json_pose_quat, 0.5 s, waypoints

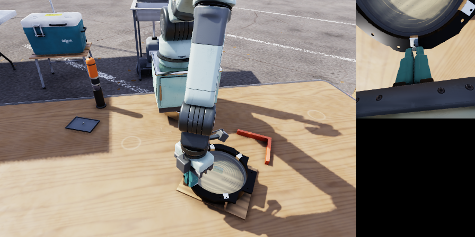R 459 -72 81, 0 0 -100, 86 51 0, 6. Camera 814 -186 591, -77 16 -62, 18 98 2
{"arm": {"position": [0.459, -0.072, 0.081], "rotation": [0.000, 0.495, 0.869, -0.001], "gripper": 0.006}}

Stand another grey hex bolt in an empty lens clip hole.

{"arm": {"position": [0.458, -0.070, 0.074], "gripper": 0.000}}
